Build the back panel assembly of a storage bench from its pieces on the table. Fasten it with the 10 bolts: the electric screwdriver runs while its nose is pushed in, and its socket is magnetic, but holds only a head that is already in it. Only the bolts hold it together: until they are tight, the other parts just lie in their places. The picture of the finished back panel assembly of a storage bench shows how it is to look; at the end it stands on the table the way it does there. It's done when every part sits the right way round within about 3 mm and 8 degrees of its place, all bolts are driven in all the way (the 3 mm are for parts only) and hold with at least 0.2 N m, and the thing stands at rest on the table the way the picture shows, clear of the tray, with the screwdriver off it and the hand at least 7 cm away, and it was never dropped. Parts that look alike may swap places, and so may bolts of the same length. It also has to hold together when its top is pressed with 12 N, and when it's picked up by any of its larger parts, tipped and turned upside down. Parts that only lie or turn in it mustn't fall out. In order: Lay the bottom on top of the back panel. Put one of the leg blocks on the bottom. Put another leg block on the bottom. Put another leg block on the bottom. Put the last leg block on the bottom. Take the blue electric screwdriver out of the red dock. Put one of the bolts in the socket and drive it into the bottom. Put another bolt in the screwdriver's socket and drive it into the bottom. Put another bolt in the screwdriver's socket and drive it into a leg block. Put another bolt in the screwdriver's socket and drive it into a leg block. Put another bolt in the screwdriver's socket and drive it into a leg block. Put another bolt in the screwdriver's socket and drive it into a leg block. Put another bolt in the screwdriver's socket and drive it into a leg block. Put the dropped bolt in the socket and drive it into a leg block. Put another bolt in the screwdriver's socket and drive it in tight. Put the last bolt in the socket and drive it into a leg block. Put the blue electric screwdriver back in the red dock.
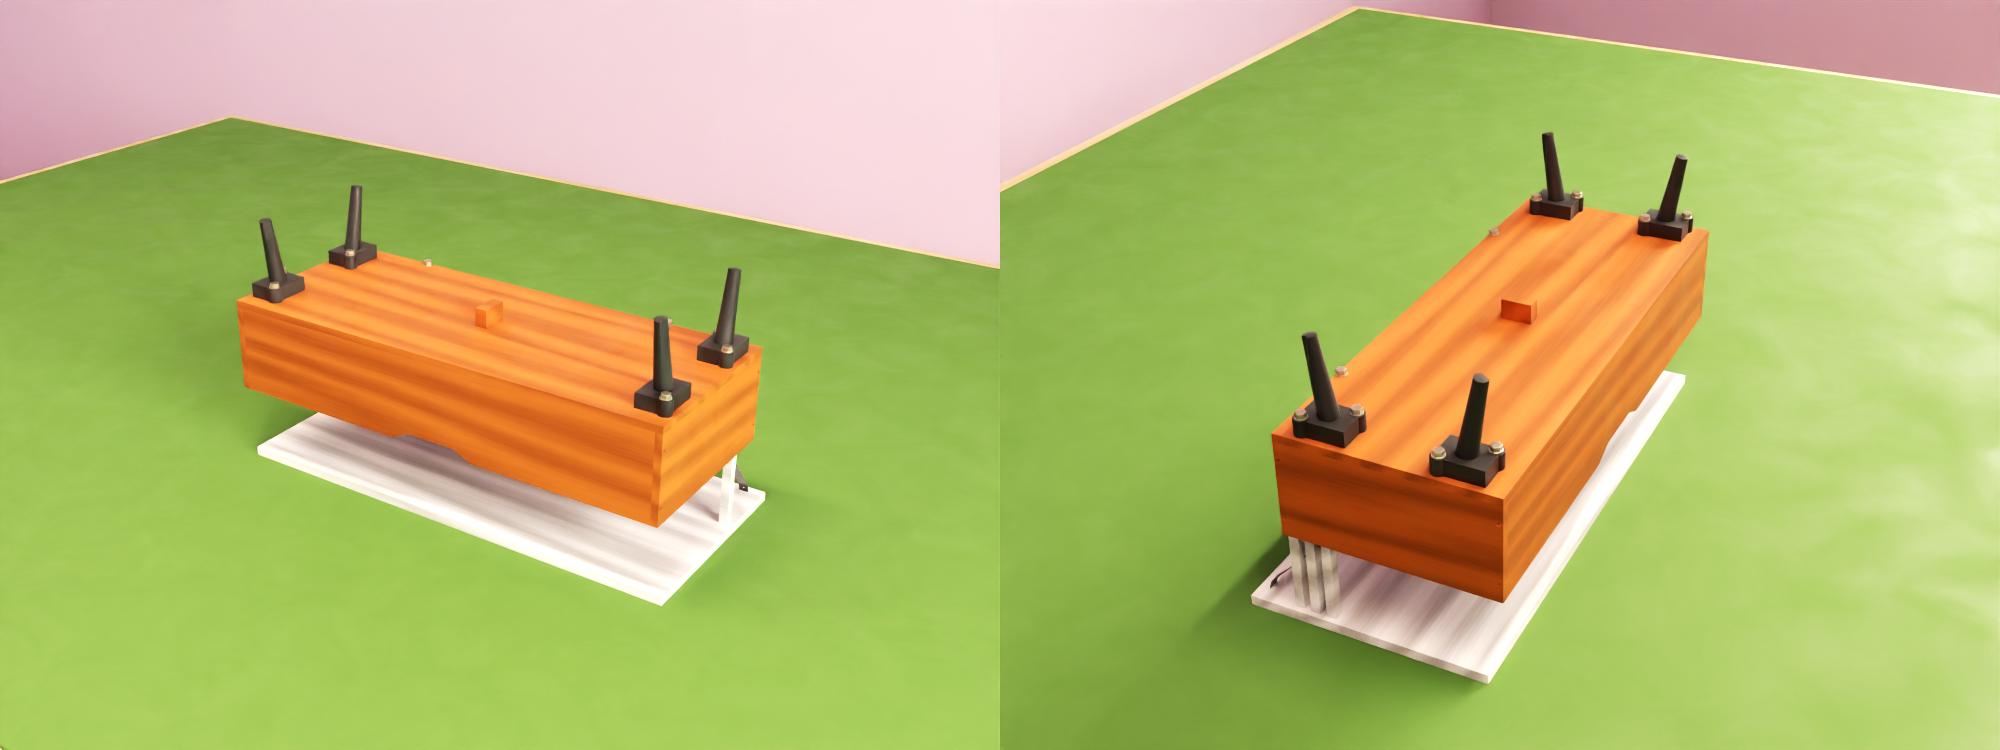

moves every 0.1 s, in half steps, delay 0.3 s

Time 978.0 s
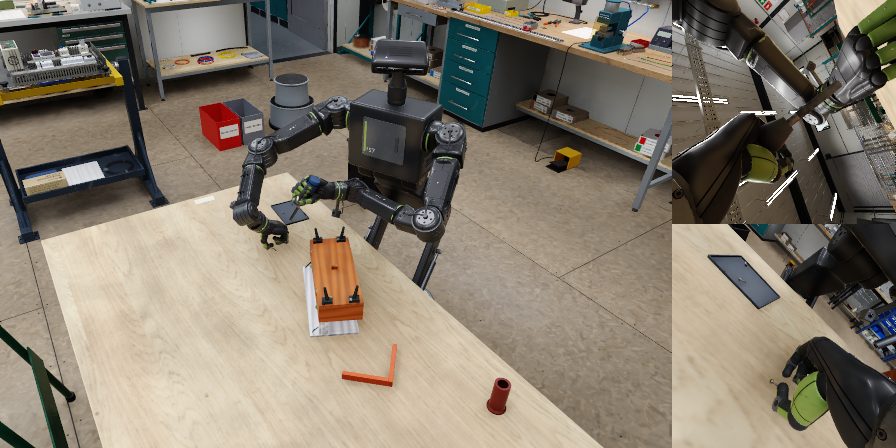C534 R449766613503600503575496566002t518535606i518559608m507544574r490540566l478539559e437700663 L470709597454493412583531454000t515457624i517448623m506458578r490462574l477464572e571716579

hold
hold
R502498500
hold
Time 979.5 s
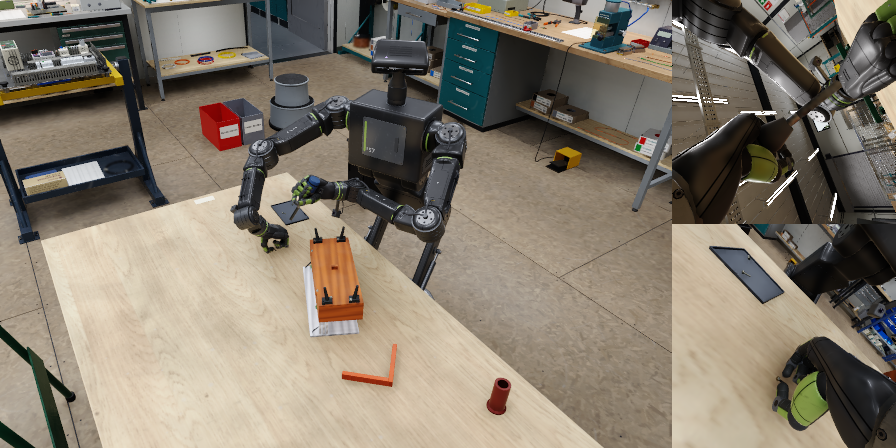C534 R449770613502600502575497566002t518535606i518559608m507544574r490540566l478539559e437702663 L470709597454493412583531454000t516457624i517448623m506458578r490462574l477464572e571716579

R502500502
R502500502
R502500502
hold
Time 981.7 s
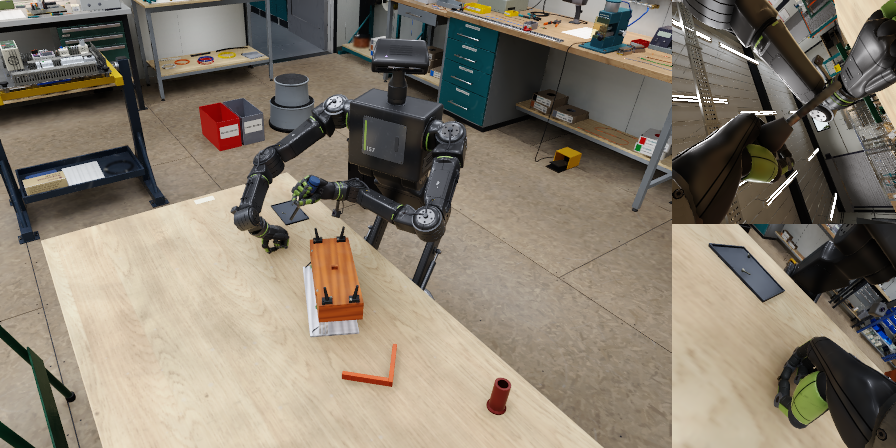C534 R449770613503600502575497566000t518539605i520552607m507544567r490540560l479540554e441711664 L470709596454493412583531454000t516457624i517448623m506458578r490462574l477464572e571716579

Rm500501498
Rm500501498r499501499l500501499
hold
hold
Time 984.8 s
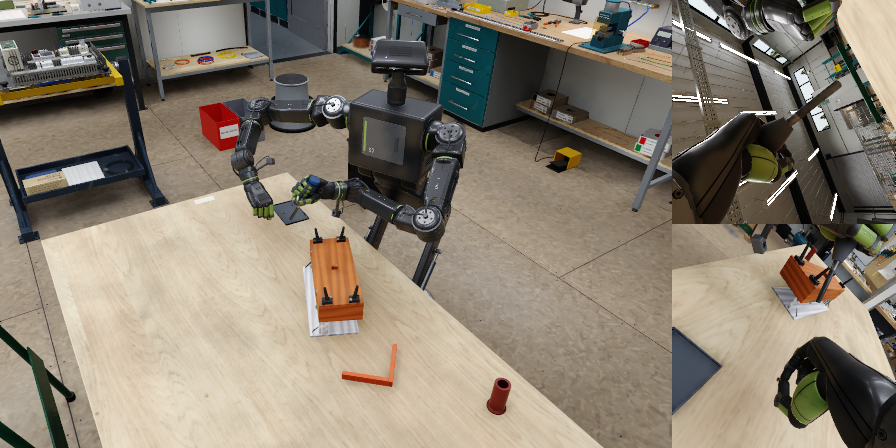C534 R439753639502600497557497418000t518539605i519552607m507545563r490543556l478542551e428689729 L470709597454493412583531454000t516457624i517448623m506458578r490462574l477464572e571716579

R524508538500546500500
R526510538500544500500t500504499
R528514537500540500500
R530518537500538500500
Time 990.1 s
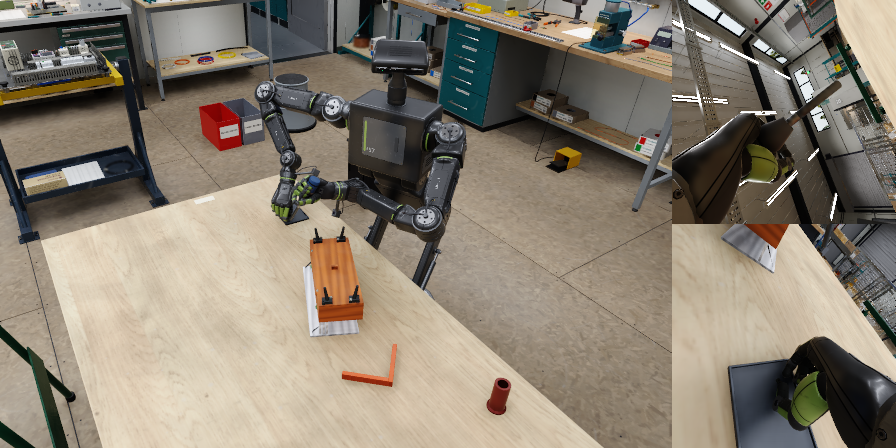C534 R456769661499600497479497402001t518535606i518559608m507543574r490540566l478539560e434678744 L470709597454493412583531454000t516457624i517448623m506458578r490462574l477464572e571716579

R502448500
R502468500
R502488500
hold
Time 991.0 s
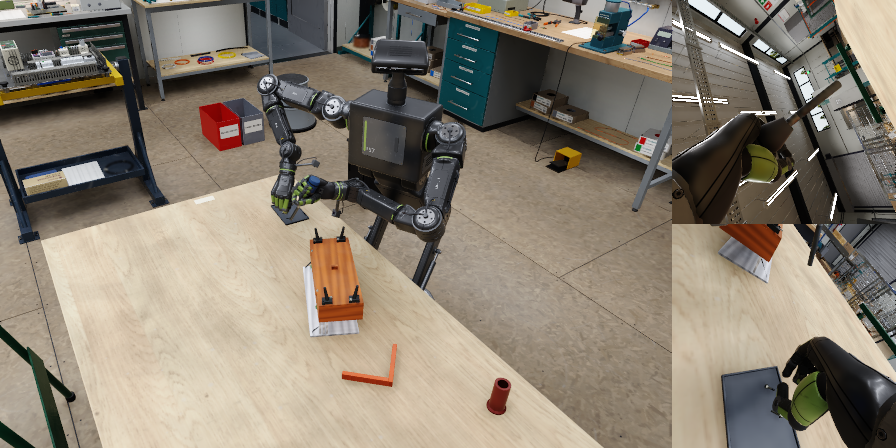C534 R456760661499600497479497402001t518535606i518559608m507543574r490540566l478539560e436673747 L470709597454493412583531454000t516457624i517448623m506458578r490462574l477464572e571716579

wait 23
R500496500
R500494500
hold
hold
hold
hold
hold
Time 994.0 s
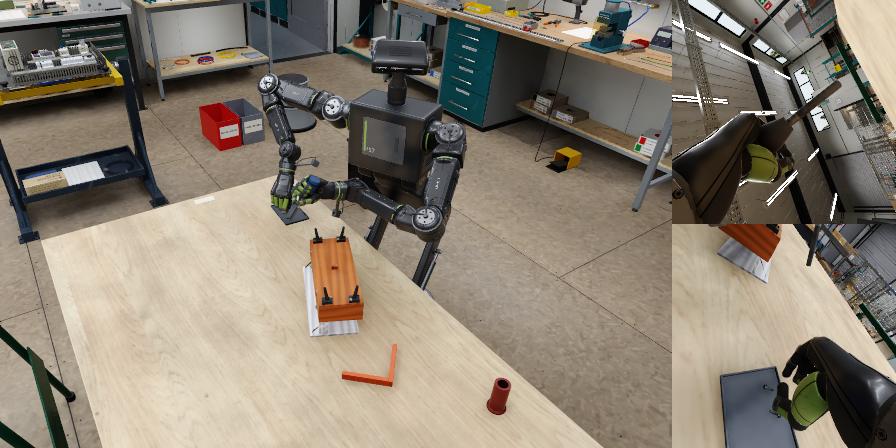C534 R455759661499600497479497402001t518535606i518559608m507543574r490540566l478539560e437673747 L470709597454493412583531454000t516457624i517448623m506458578r490462574l477464572e571716579

hold
hold
hold
hold
hold
hold
hold
hold
hold
hold
hold
hold
hold
hold
hold
hold
hold
hold
hold
hold
hold
hold
hold
hold
hold
R502496500
R500494500
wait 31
R502494500
hold
hold
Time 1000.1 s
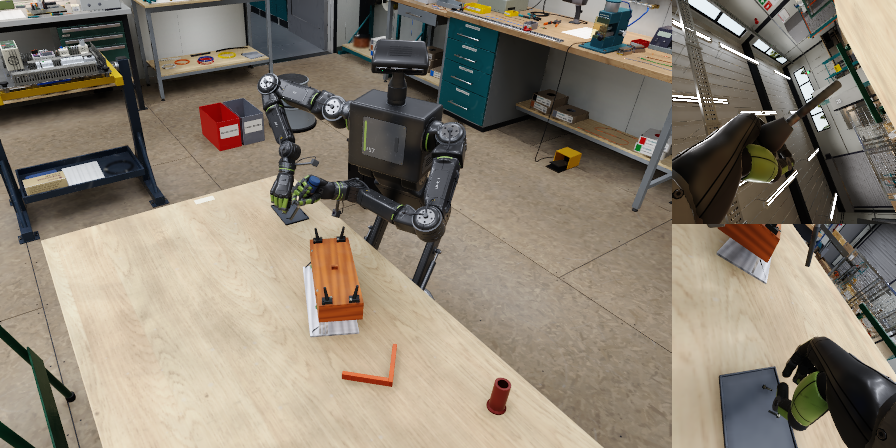C534 R455759661499600497479497402001t518535606i518559608m507543574r490540566l478539560e437672747 L470709597454493412583531454000t516457624i517448623m506458578r490462574l477464572e571716579

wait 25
B499500496
B496502485
R502496500 B493504470
R504496502 B489505456
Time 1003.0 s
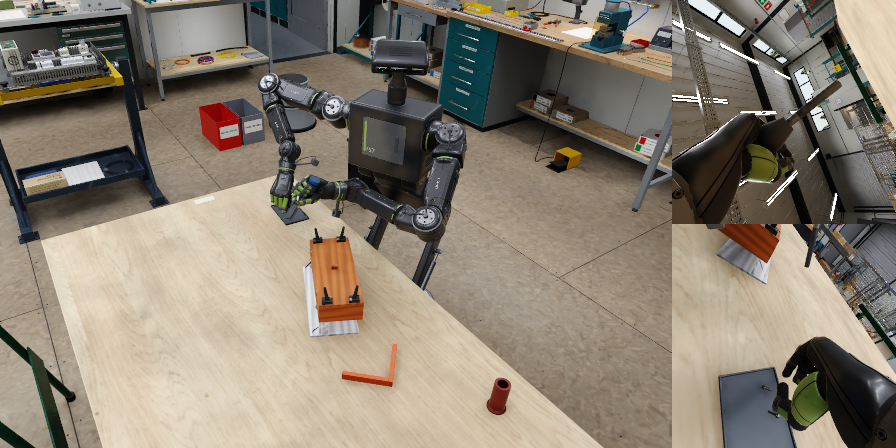C534 R455758661499600497479497402001t518535606i518559608m507543574r490540566l478539560e437672748 L470709597454493412583531454000t516457624i517448623m506458578r490462574l477464572e571716579

B486507445
B484508437
B483509432
B483509431
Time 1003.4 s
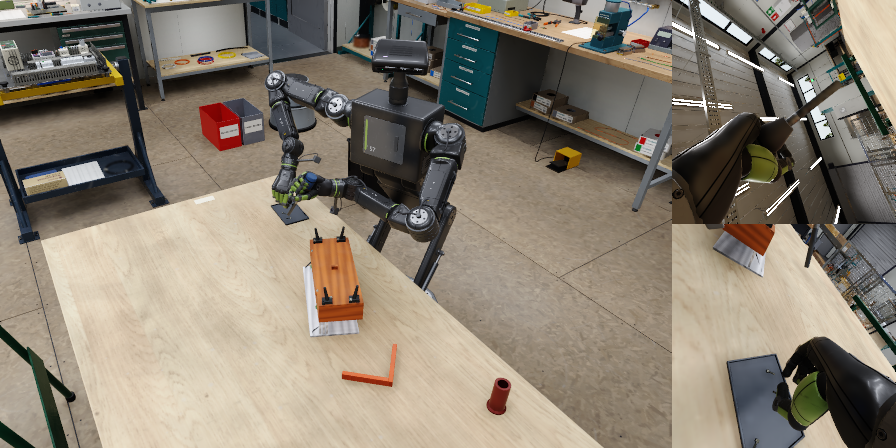C534 R457758673499600497469497405001t518535606i518559608m507543574r490540566l478539560e451672765 L465709608445493417578531445000t516457624i517448623m506458578r490462574l477464572e562716580

B484508435
B486507443
B488506453
B492504465
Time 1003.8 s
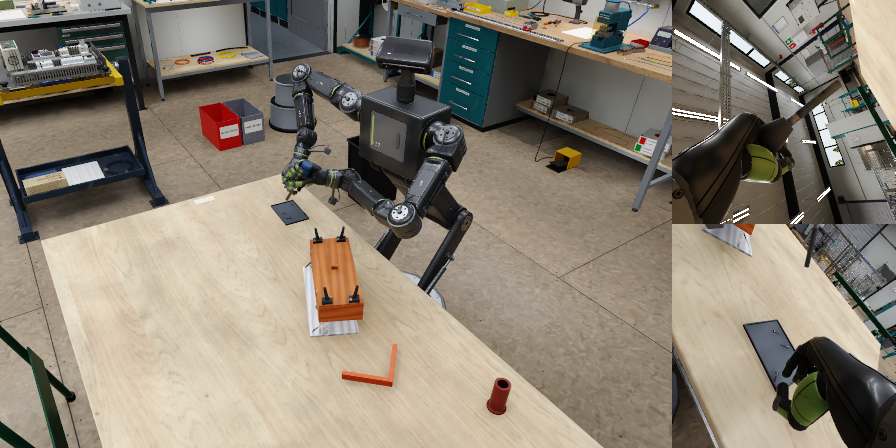C534 R463758695498600497452497412001t518535606i518559608m507543574r490540566l478539560e471672783 L460709629430493428567531432000t516457624i517448623m506458578r490462574l477464572e552716583

B496502481
hold
hold
hold
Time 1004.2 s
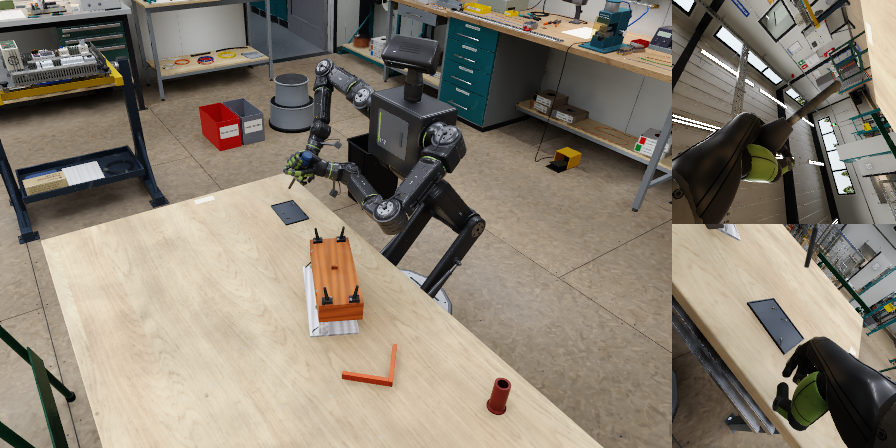C534 R472758712498600497439496421001t518535606i518559608m507543574r490540566l478539560e493672798 L458709648420493440555531423000t516457624i517448623m506458578r490462574l477464572e541716588

hold
hold
hold
hold
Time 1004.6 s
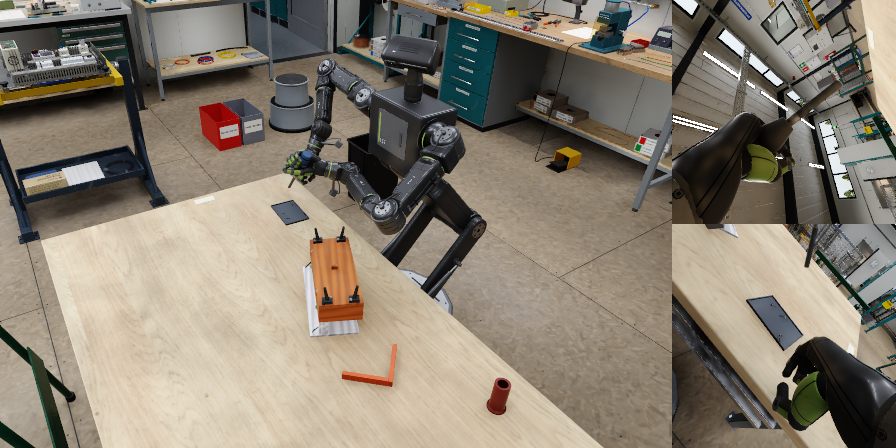C534 R472759712498600497439497421001t518535606i518559608m507543574r490540566l478539560e493672798 L458709648420493440555531423000t516457624i517448623m506458578r490462574l477464572e541716588

hold
hold
hold
hold
hold
hold
hold
hold
hold
hold
hold
hold
hold
hold
hold
hold
hold
hold
hold
hold
hold
hold
hold
hold
hold
hold
hold
hold
hold
Lt501485494
hold
hold
Lt502486495
hold
hold
hold
hold
hold
hold
hold
hold
hold
hold
Lt503485494
hold
hold
hold
hold
hold
hold
hold
hold
hold
hold
hold
hold
hold
hold
hold
hold
hold
hold
hold
hold
hold
hold
hold
hold
hold
hold
hold
hold
hold
hold
hold
hold
hold
hold
hold
hold
Lt502486495
hold
hold
hold
hold
hold
hold
hold
hold
hold
Lt502485494
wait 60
Lt503486494
hold
hold
Lt502486495
hold
hold
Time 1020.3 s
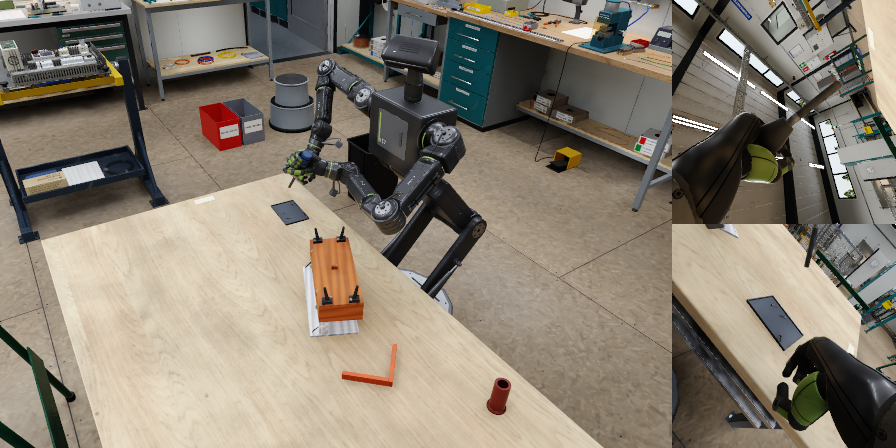C534 R472758712498600497439497421001t518535606i518559608m507543574r490540566l478539560e493672798 L458709648420493440555531422000t516457624i517448623m506458578r490462574l477464572e542716588

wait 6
R496494493
R485486483
R472478473
R459470464
R453466458
R451462455
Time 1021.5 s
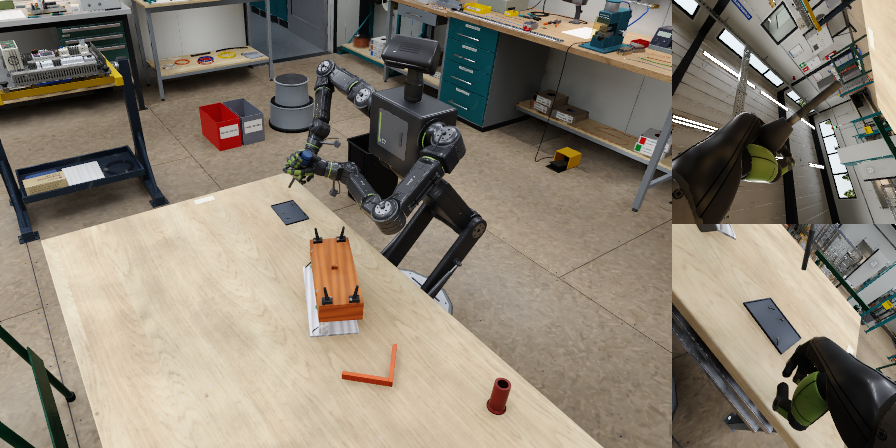C534 R469757710498600497439497421001t518535606i518559608m507543574r490540566l478539560e492673798 L458709648420493440555531422000t516457624i517448623m506458578r490462574l477464572e542716588

R448462454
R447464452
R451466455
R457468461
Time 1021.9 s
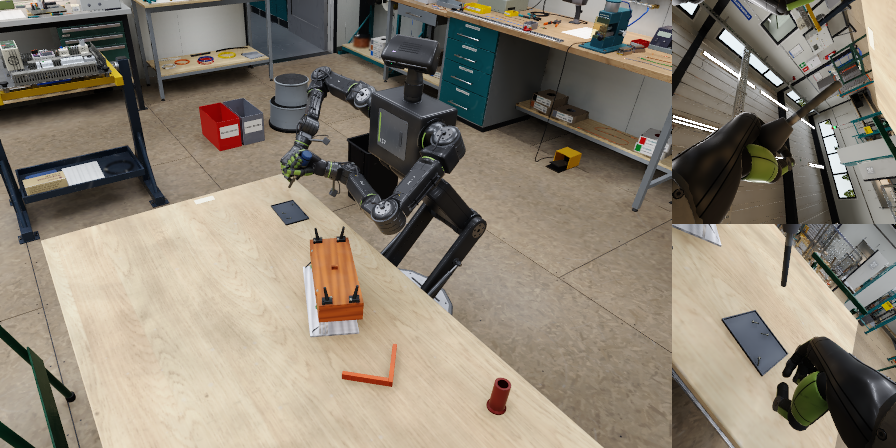C534 R458749700498600497439497421001t518535606i518559608m507543574r490540566l478539560e486679794 L458709648420493440555531423000t516457624i517448623m506458578r490462574l477464572e541716588

R467472469
R479480478
R490488487
hold
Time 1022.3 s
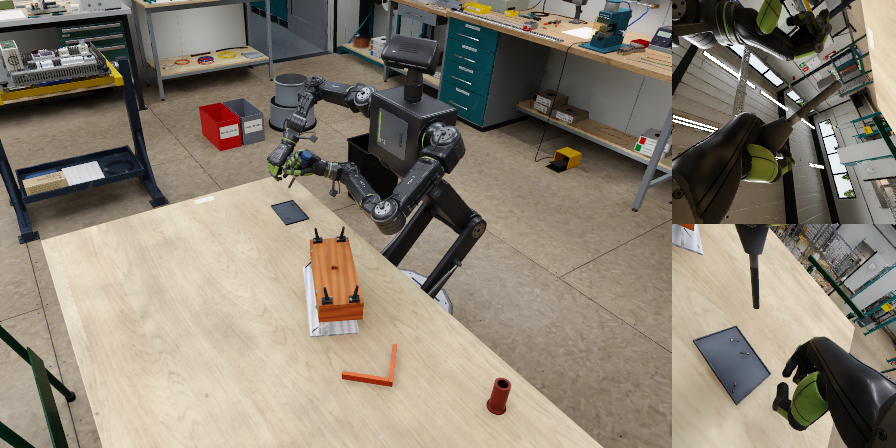C534 R447742690498600497439497421001t518535606i518559608m507543574r490540566l478539560e477687786 L458709648420493440555531423000t516457624i517448623m506458578r490462574l477464572e541716588

R502496499
hold
hold
hold
hold
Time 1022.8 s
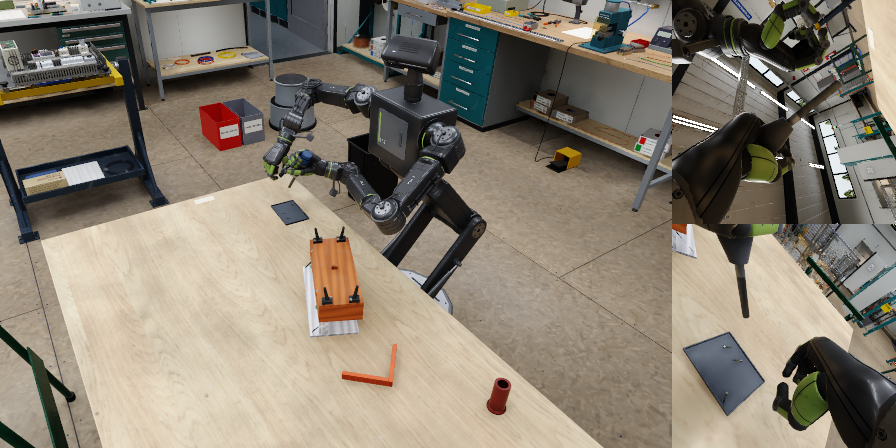C534 R445741689498600497439497421001t518535606i518559608m507543574r490540566l478539560e476688784 L458709648420493440555531422000t516457624i517448623m506458578r490462574l477464572e541716588

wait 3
B500493500
B500479501
B501467501
B501461501
B500463501
B500473501
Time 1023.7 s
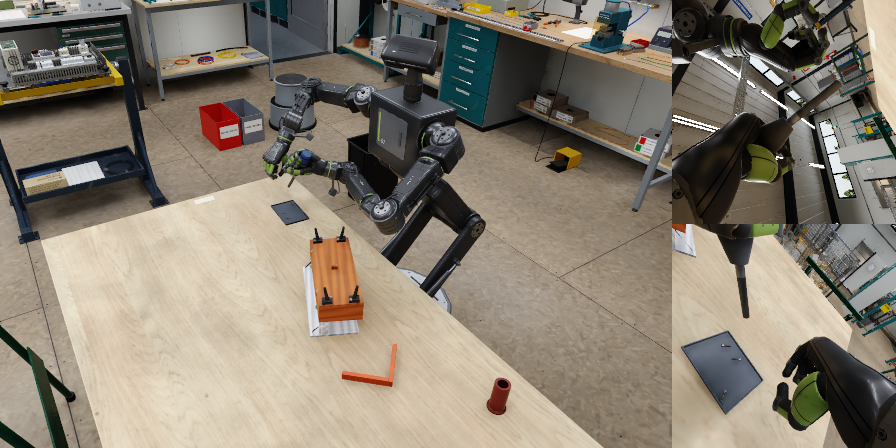C534 R444740690498600498439497421001t518535606i518559608m507543574r490540566l478539560e474688787 L457709649420493440555531423000t516457624i517448623m506458578r490462574l477464572e539716591

B500488500
hold
hold
hold
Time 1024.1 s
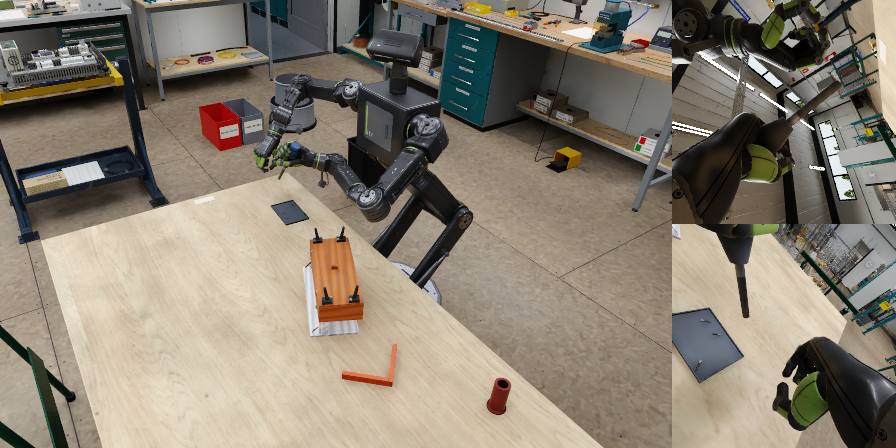C534 R434741706499600497439497421001t518535606i518559608m507543574r490540566l478539560e465688800 L446709665420493440556530422000t516457624i517448623m506458578r490462574l478464572e531716604

hold
hold
hold
hold
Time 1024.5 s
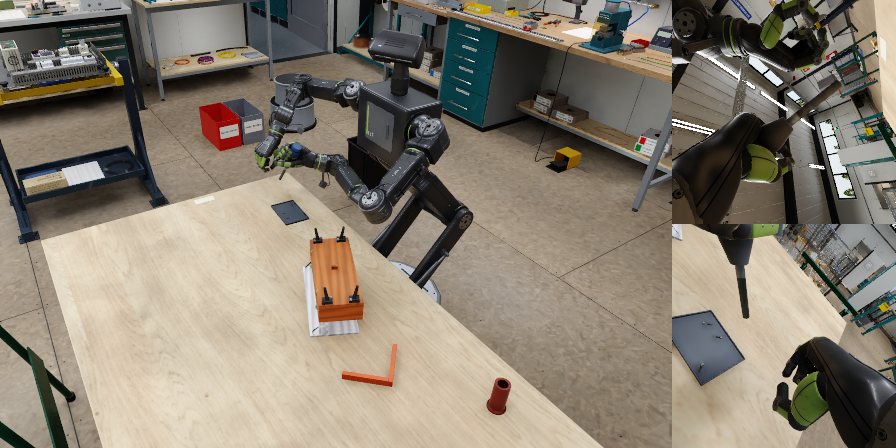C534 R435740703498600498439497421001t518535606i518559608m507543574r490540566l478539560e465688800 L448709662420493440556531423000t516457624i517448623m506458578r490462574l477464572e532716604

hold
hold
hold
hold
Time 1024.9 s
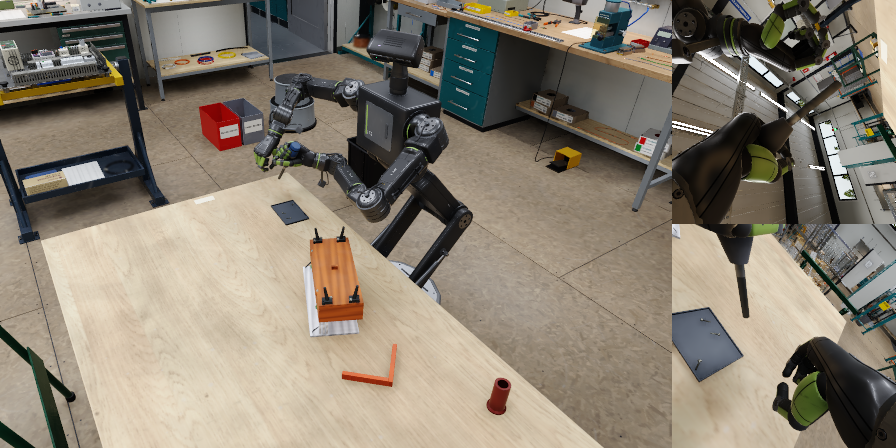C534 R434741705498600497439497421001t518535606i518559608m507543574r490540566l478539560e465688800 L447709664420493440555531423000t516457624i517448623m506458578r490462574l477464572e531716604

hold
hold
hold
hold
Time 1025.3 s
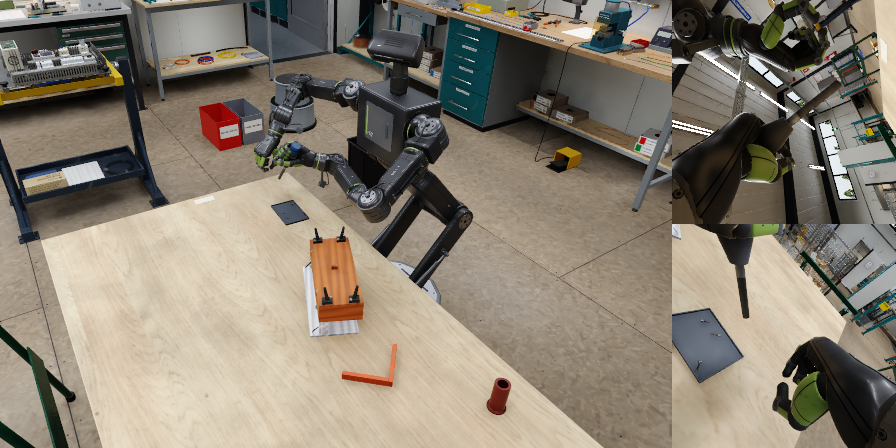C534 R434741705498600497439497421001t518535606i518559608m507543574r490540566l478539560e465688800 L447709664420493440555531423000t516457624i517448623m506458578r490462574l477464572e531716604

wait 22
R506498494500496500500 L509492488501498497500
R511500484500492500500 L516486469499496494500
R516500472500486500500 L528480446498492489500
R521502461500482500500 L536474424499488487500e535468450
R525502452500478500500 L540472415498488485500
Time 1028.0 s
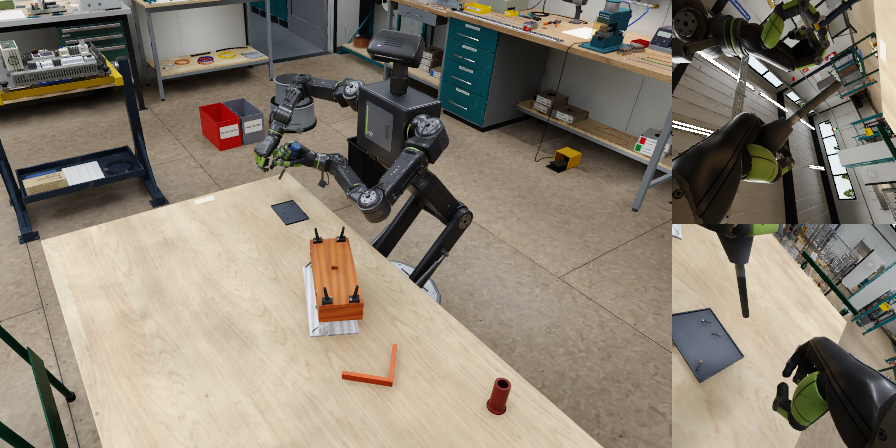C534 R435741704498600497440497420001t518535606i518559608m507543574r490540566l478539560e465688800 L448709663421494440556530423000t516457624i517448623m506458578r490462574l478464572e532716603

R526504447500474500500 L540470415496488486500e547456446
R526508447500472500500 L541470414495486484500
R525508449501472502500 L543470413497486483500
R525508449499472503500 L543470413498486485500e564450454
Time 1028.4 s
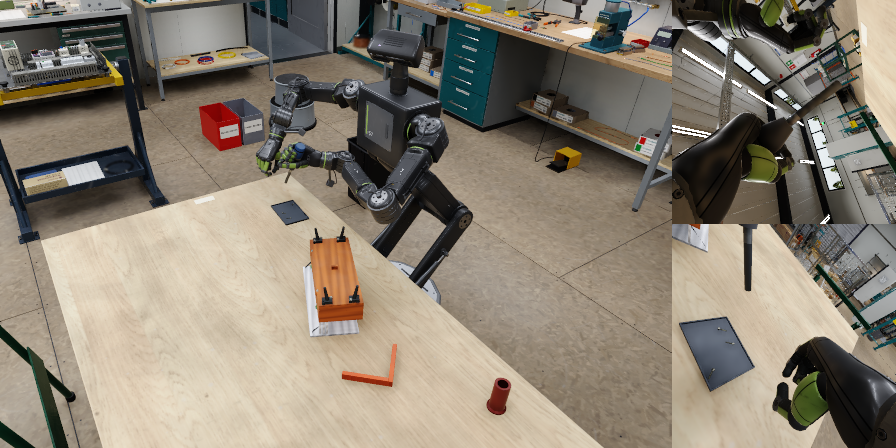C534 R438742696499600497451497413001t518535606i518559608m507543574r490540566l478539560e461692794 L455704648425499434564523427000t516457624i517448623m506458578r490462574l478464572e540710593

R527512448498472501500 L544470410496486486500
R527512448500474500500 L542470411495486484500
R527510448500474500500 L540470412495484484500e571446471
R527512448500472500500 L540468412496484486500
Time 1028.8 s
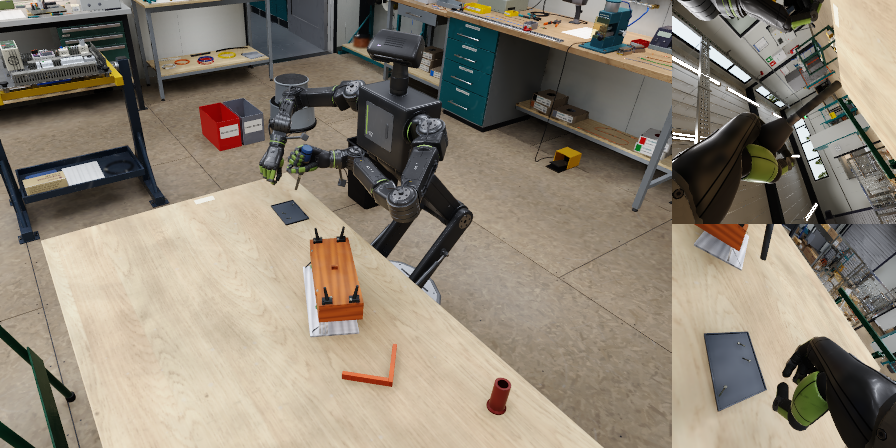C534 R444745683499600497474497404001t518535606i518559608m507543574r490540566l478539560e454699782 L465698625433505426574512434000t516457624i517448623m506458578r490462574l478463572e557697580

R525514449500472500500 L542468411496486486500
R525518452500476500500 L541472410495486484500
R523522458498478501500 L538474412495486484500
R519526465498482501500 L536474420494486487500
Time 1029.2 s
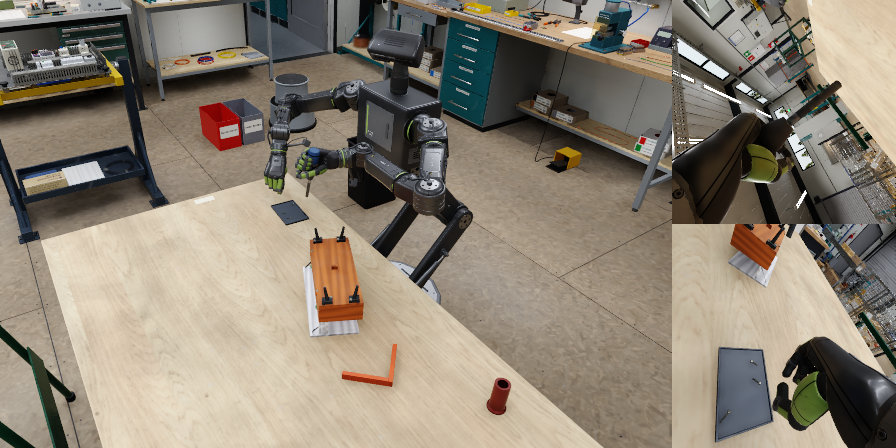C534 R449747673500600497492497400001t518535606i518559608m507543574r490540566l478539560e452702774 L473692608441509419581502441000t516457624i517448623m506458578r490461574l478463572e570688575

R513528476500486500500 L533476431495488489500
R509526488500492500500 L524480448498492492500
R503522498 L515488467499494494500
R501512502 L508494486
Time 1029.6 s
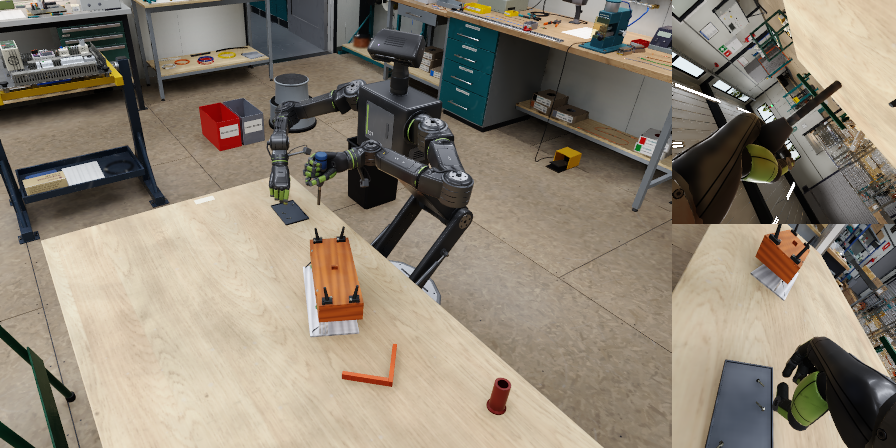C534 R454753662500600497511497401001t518535606i518559608m507543574r490540566l478539560e450708762 L483687586452511413586489451000t516457624i517448623m506458578r490461574l478463572e590680574

hold
L501496502
hold
hold
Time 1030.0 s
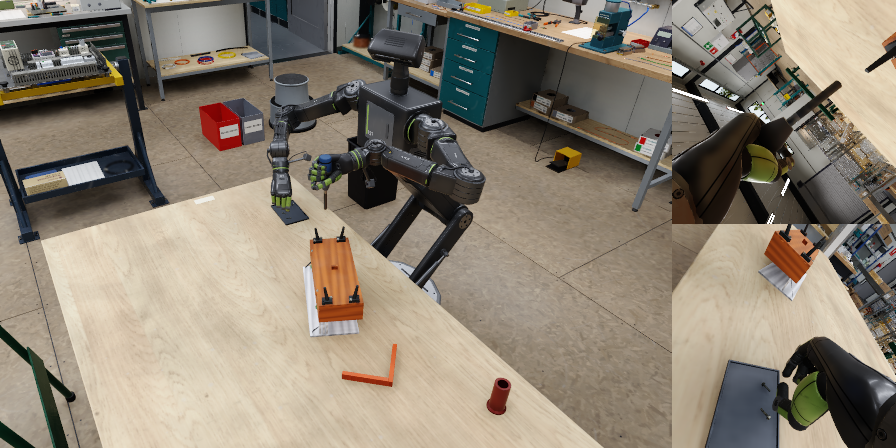C534 R455758661500600497513497401001t518535606i518559608m507543574r490540566l478539560e450709761 L486685579456511411588485454000t516457624i517448623m506458578r490461574l478463572e593679575

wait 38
R501500502
R502512503
R502526503
R500536504497500499500
R501538506
R504532507
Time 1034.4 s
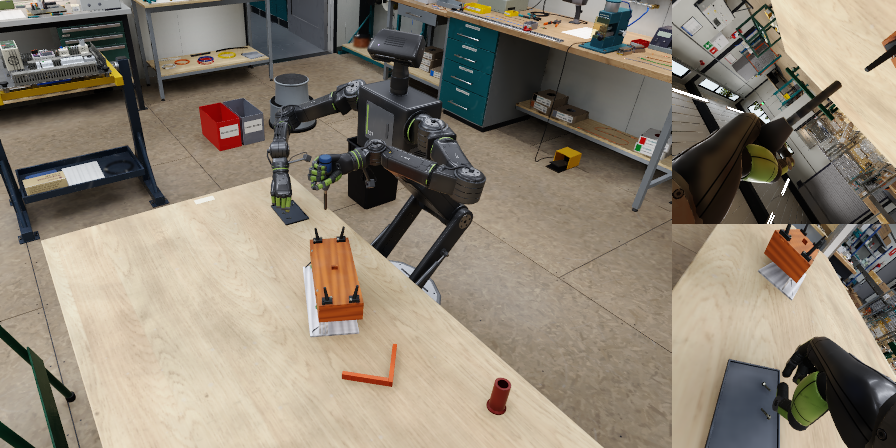C534 R455759661500600497513497401001t518535606i518559608m507543574r490540566l478539560e451710761 L486685579456511411588485454000t516457624i517448623m506458578r490461574l478463572e593679575

R505522504
R502512503
hold
R501498502
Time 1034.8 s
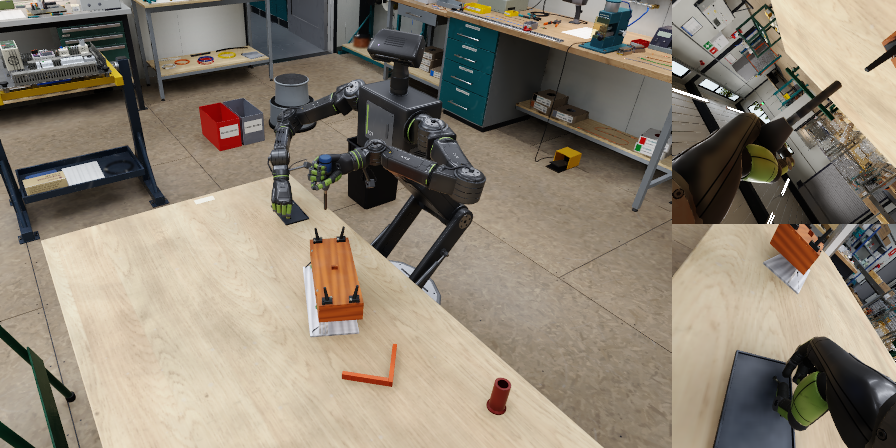C534 R455767662501600496513496401001t518535606i518559608m507543574r490540566l478539560e452713762 L486685579456511411588485454000t516457624i517448623m506458578r490461574l478463572e593679575

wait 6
R501500502
hold
R501502502
hold
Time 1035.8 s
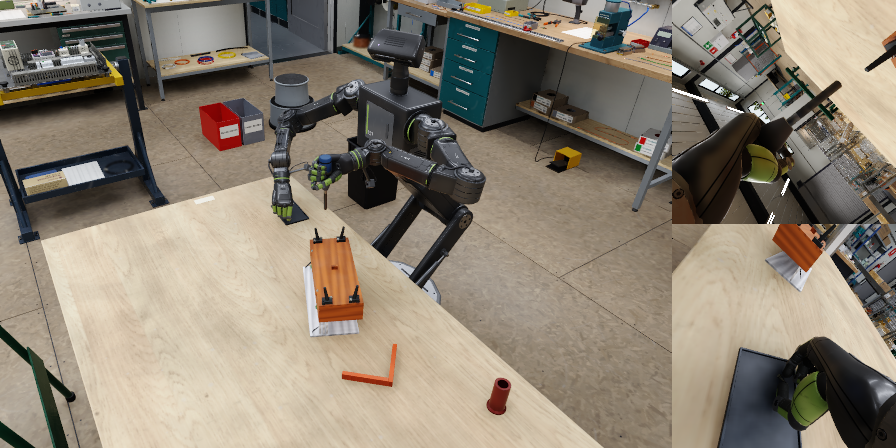C534 R456769662501600496513496401001t518535606i518559608m507543574r490540566l478539560e453714762 L486685579456511411588485454000t516457624i517448623m506458578r490461574l478463572e593679575

R501500502
R501500502
R501502502
hold
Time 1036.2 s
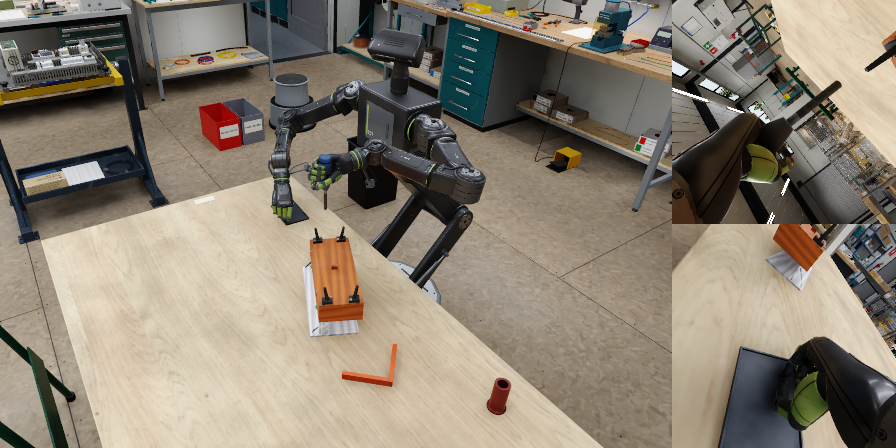C534 R456769662501600496513496401001t518535606i518559608m507543574r490540566l478539560e453714762 L486685579456511411588485454000t516457624i517448623m506458578r490461574l478463572e593679575

R501502502t500500501
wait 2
Rt500504501i501496501
hold
R501500502i501495500
Rt500502500i500495500
Rt500503500
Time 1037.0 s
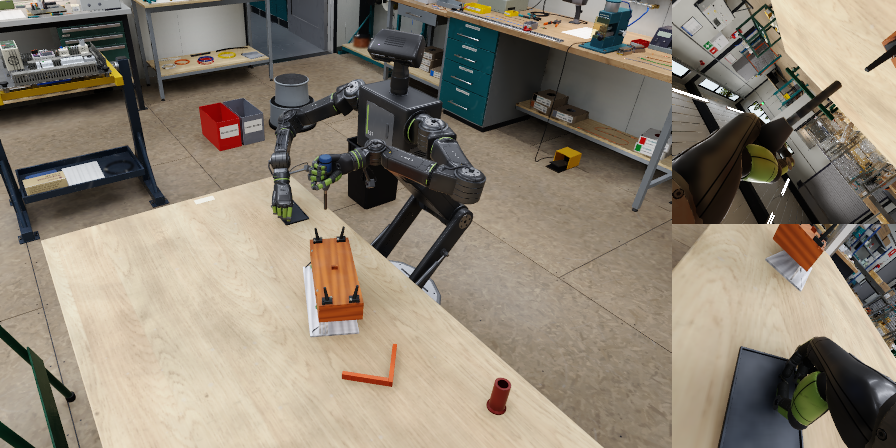C534 R456769662501600496513496401000t518537606i519557608m506543574r490540566l478539560e453714762 L486685579456511411588485454000t516457624i517448623m506458578r490461574l478463572e593679575

Rt499500500i499500500
Rt500500499i500499499m500500499l501500499
Rt501502498i501497498m500500497r500500497l501500497
hold
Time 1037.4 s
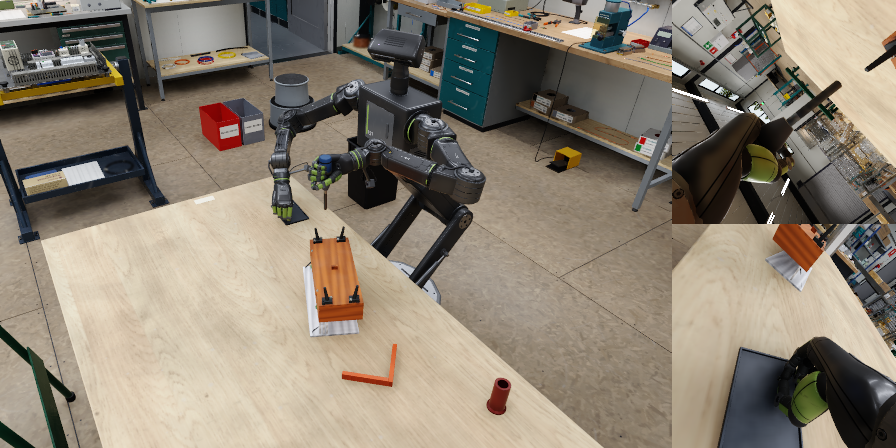C534 R456769661501600496513496401000t518539607i519553608m506543574r490540566l478539560e453714762 L486685579456511411588485454000t516457624i517448623m506458578r490461574l478463572e593679575

Rt501503498i501496498m500500497r500500497l501500497
Rt500504498m500500497r500500497l501500497e519536500
Rm500500497 Le500494500
R502500503m500500497r500500497l500500498
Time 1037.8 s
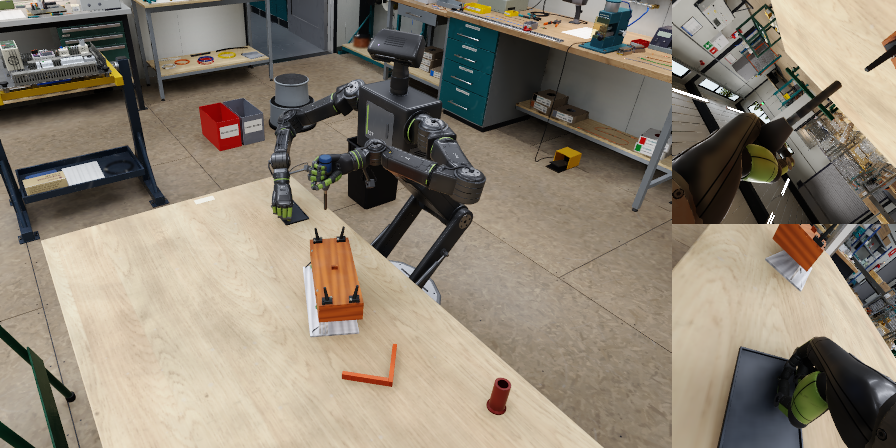C534 R456769662501600496513496401000t518539606i520552607m507543572r490540563l479539557e453714762 L486685579456511411588485454000t516457624i517448623m506458578r490461574l478463572e593679575

Rm500500497r500500497l500500498
Rt500502499m500500497l500501498
Rm500500497r500501498
Rm500501498
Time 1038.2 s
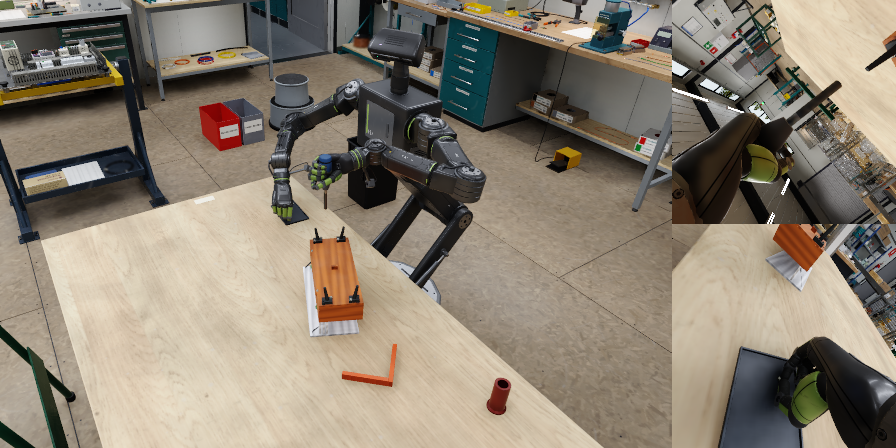C534 R456769662501600496513496401000t518540605i520552607m507544568r490540560l479539555e456718762 L486685579456511411588485454000t516457624i517448623m506458578r490461574l478463572e593678575

Rr500502500l500501500
hold
Rm500500501
hold
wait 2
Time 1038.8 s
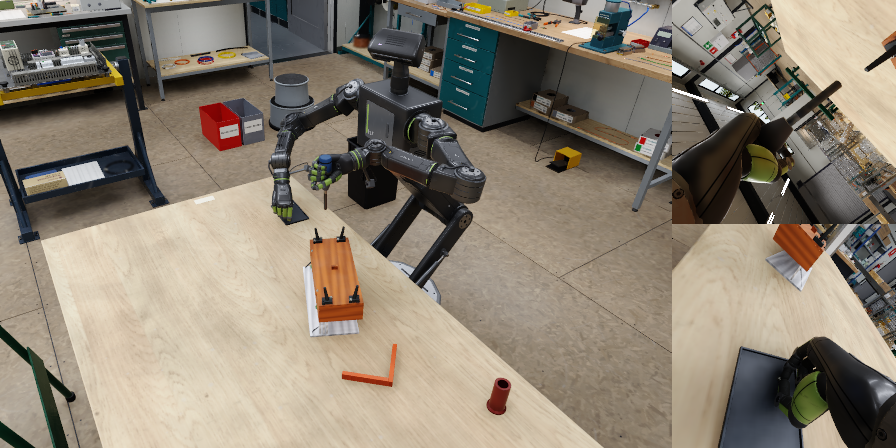C534 R456769662501600496513496401000t518539605i520552607m507544565r490542559l479541553e456718762 L486685579456511411588485454000t516457624i517448623m506458578r490461574l478463572e593678575

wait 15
Rt501502500
hold
R499496503 L500498504
R499482503500502500500 L493500516501502502500
R498468504500504496500 L487502529503506505500
R490462503497512480500i500496498 L482506544505510509500
R486466504495520468500 L475508555506512510500
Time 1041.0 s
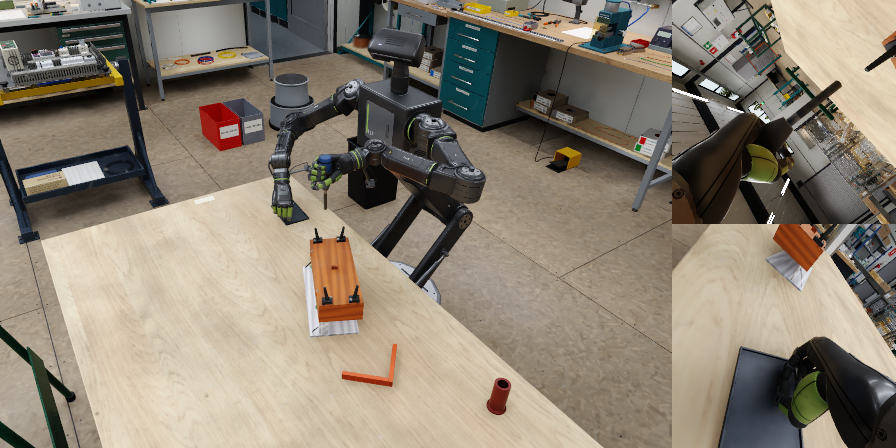C534 R456769662501600496513496401000t518539606i520552607m507544566r490542559l479541553e456718762 L486685579456511411588485454000t516457624i517448623m506458578r490461574l478463572e593678575

R483474506493526462500 L468510564507512512500
R481480507491528459500t500503499 L466512567507512515500
R481482507488528461500 L464514568507514515500
R482480504485528460500 L466514567506514513500e447528504
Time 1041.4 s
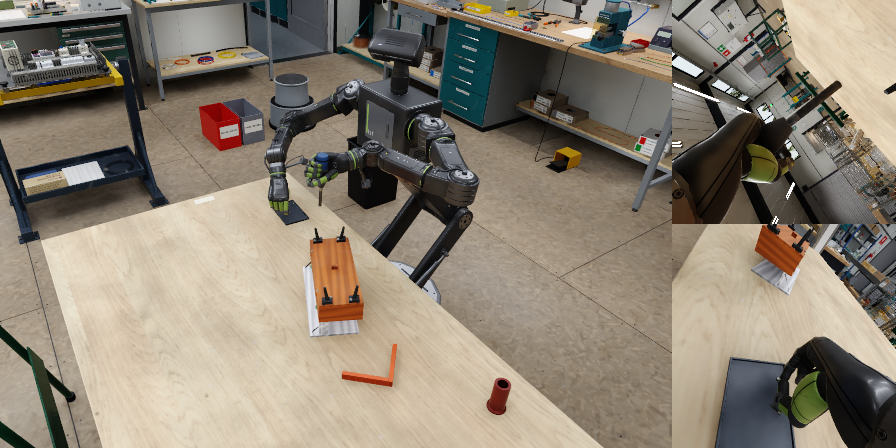C534 R454762662514599494503493400000t518539606i519552608m507544566r490542559l479541553e455716764 L481687588449511415585492448000t516457624i517448623m506458578r490461574l478463572e588681574

R484482505483528461500 L468514566506514513500
R485484507482528462500 L468514566507514515500
R487484506478528464500i501496497 L467516565507514515500
R487484506476528465500 L467518565506514513500m500500495e448538518
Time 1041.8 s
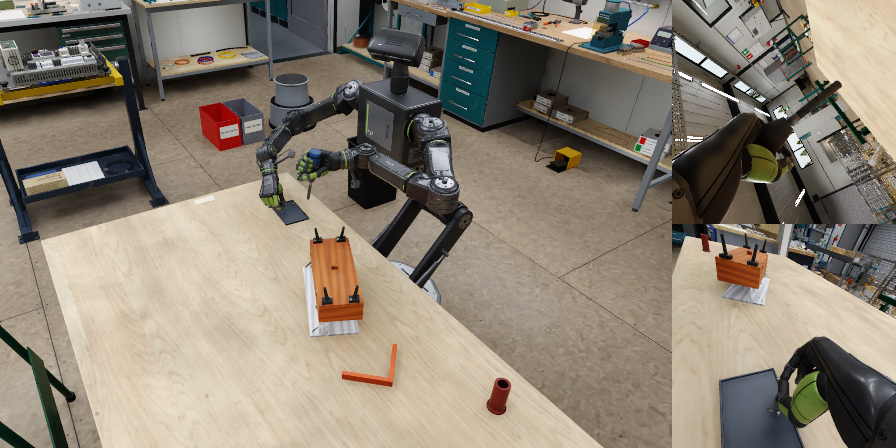C534 R451758662541589480479488403000t518539606i519552608m507544566r490542559l479541553e457717768 L472690603440508420580503440000t516457624i517448623m506458578r490461574l478463572e576688575

R489484505475528466500 L464520564506514513500
R490484503473528467500 L465520566504514514500
R490484503471528468500 L466520567504512514500e453544531
R491484501470528469500 L467524565506512513500
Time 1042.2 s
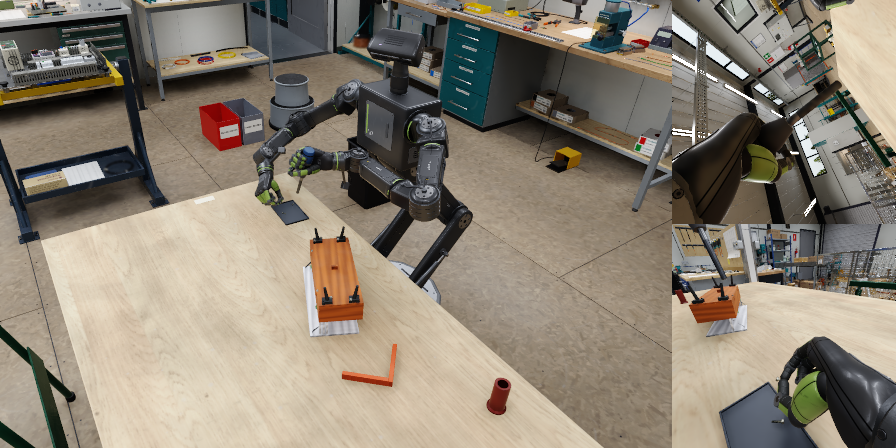C534 R448754663556570456454482413000t518539606i519552608m507544566r490542559l479541553e462722774 L464694617431504427572515432000t516457624i517448623m506458578r490461574l478463572e564697578

R493482500467528473500 L469528561506512513500
R495482499469526477500 L472532554503510512500e467540534
R498478497474522481500 L476528545502508508500
R501476495480518486500 L480524533503506505500
